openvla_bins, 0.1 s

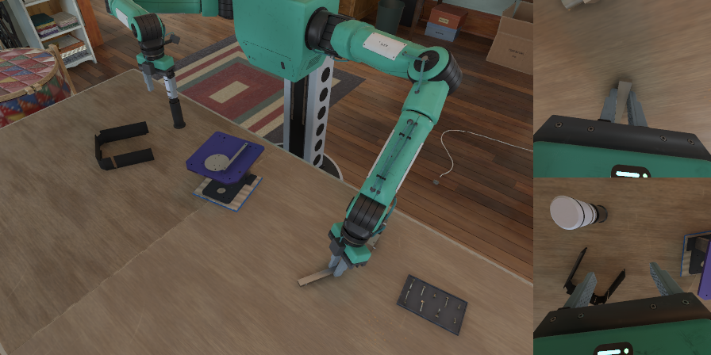R -346 -289 1239, 1 73 69, 89 31 -34, 88. L 182 238 984, -22 76 62, 37 65 -66, 17. Base. Camera 883, -2 -71 -70

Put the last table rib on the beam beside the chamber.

139 129 123 121 136 130 175 125 115 127 132 127 129 0 128 128 128
